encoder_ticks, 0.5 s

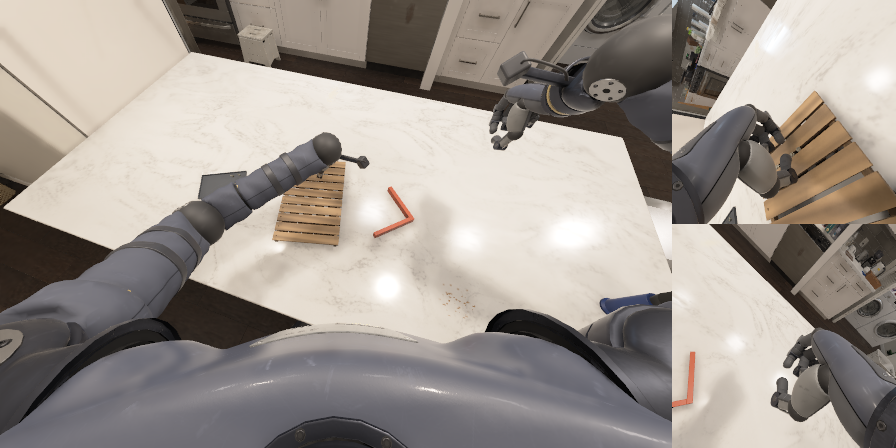R joints 71 76 -56 128 64 -87 60, 471 -329 274, 0 0 -100, 98 -21 0, 6, tips 18 32 106, 18 62 108, 6 44 74, -10 41 66, -21 39 60. L joints 50 10 -64 80 10 -83 46, 612 39 33, 3 28 -96, -99 12 0, 7, tips 18 -31 106, 18 -63 108, 7 -44 74, -10 -40 66, -21 -39 59. Torso joints 666. Base. Camera 114 -2 598, 46 -1 -89, -2 -100 0
2860,2915,1409,3504,2771,1057,2729,6,18,32,106,18,62,108,6,44,74,-10,41,66,-21,39,60,2618,2166,1314,2959,2166,1099,2573,7,18,-31,106,18,-63,108,7,-44,74,-10,-40,66,-21,-39,59,666,0,0,2048

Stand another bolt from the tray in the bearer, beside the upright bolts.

2862,2914,1410,3504,2772,1055,2728,7,18,32,106,18,62,108,6,44,74,-10,40,66,-21,39,60,2594,2308,1374,3064,2266,1169,2510,10,18,-29,106,18,-64,108,7,-44,74,-10,-41,66,-21,-39,59,665,0,0,2048
